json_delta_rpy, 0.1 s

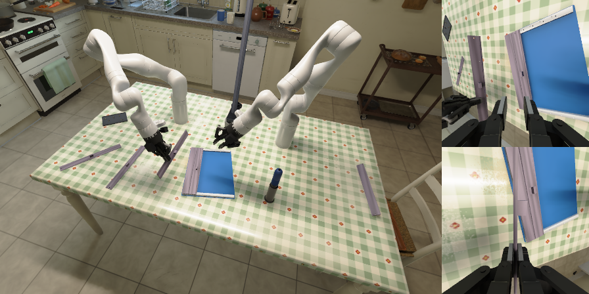R 504 -194 915, 0 38 -92, 2 92 38, 4. L 399 29 982, 0 -58 -82, 0 82 -58, 24. Camera 1116 223 1705, -68 -18 -71, -29 96 4

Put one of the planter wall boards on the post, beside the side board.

{"right": {"position": {"x": -7.6, "y": 15.6, "z": 2.3}, "rotation": {"roll": 4.8, "pitch": 0.0, "yaw": 0.0}, "grip": 0.00}}
